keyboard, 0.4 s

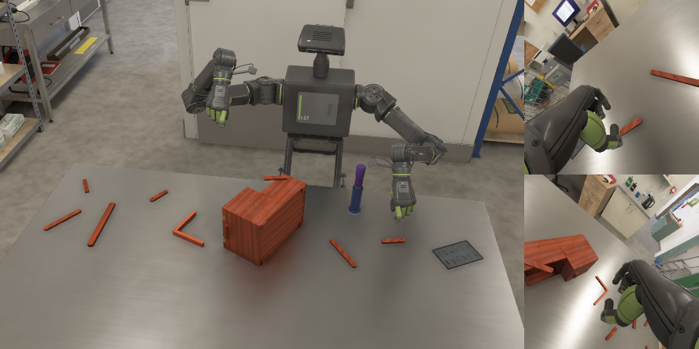R -118 952 1559, 0 100 0, -14 0 -99, 19, tips 17 23 106, 17 70 108, 6 44 74, -10 40 66, -22 39 60. L 479 1210 1380, 0 100 0, -3 0 100, 18, tips 17 -23 107, 17 -70 108, 6 -43 75, -10 -40 66, -21 -39 60. Base. Camera 2090, 1 60 80, 100 -1 0

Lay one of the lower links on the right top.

L> d61 f61 w2 q3
